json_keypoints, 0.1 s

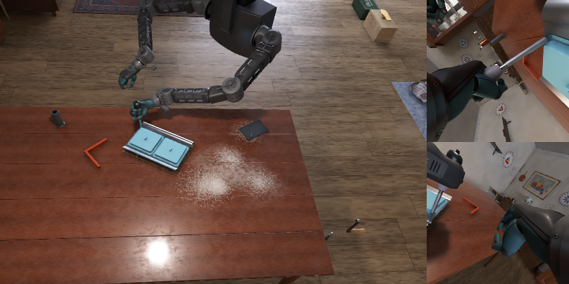R 618 -260 148, 42 0 -91, 91 0 42, 3, tips 17 34 106, 18 60 108, 6 43 74, -10 40 66. L 745 -42 174, 93 37 -7, -36 93 6, 0, tips 36 -61 104, 19 -34 73, 5 -33 72, -9 -30 66. Base. Camera 1317 883 1419, -49 -35 -80, -66 74 8
{"right": {"points": [567.8, -260.0, 256.4, 608.0, -259.8, 142.8, 628.4, -259.8, 152.3], "thumb": [17.4, 34.1, 106.4], "index": [18.0, 60.0, 108.2], "middle": [6.0, 43.2, 74.1], "ring": [-10.0, 39.7, 66.3]}, "left": {"points": [633.4, -85.5, 182.4, 741.2, -32.4, 174.8, 748.4, -51.0, 173.7], "thumb": [36.0, -60.6, 104.2], "index": [19.2, -34.1, 72.6], "middle": [5.2, -33.3, 71.8], "ring": [-8.9, -30.0, 66.2]}, "base": [0.0, 0.0, 0.000]}

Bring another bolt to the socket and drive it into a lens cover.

{"right": {"points": [567.7, -259.9, 256.5, 608.0, -259.7, 142.9, 628.3, -259.8, 152.3], "thumb": [17.5, 34.7, 106.4], "index": [18.0, 59.7, 107.9], "middle": [5.9, 43.2, 74.2], "ring": [-10.0, 39.7, 65.6]}, "left": {"points": [634.8, -84.7, 182.6, 742.6, -31.5, 174.8, 749.8, -50.1, 173.7], "thumb": [34.8, -63.1, 102.9], "index": [20.6, -44.1, 57.6], "middle": [6.2, -43.3, 56.8], "ring": [-9.0, -41.9, 55.0]}}
